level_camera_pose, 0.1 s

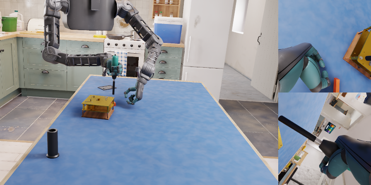R -129 338 1472, -27 8 -96, 96 3 -27, 0, tips 11 34 122, 19 38 121, 6 42 77, -10 38 74. L -49 521 1607, -82 57 7, -43 -68 59, 4, tips 17 -33 106, 18 -61 108, 7 -43 74, -10 -40 66. Base. Camera 567, 2 28 96, 100 -6 0
R468585618473508404596503473000t500500500i500500500m500500500r500500500 L488630652418557507457432559004t500500500i500500500m500500500r500500500 B500500500

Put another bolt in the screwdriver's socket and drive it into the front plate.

R468583618473508404596503473000t511534484i507473480m500501495r500502492
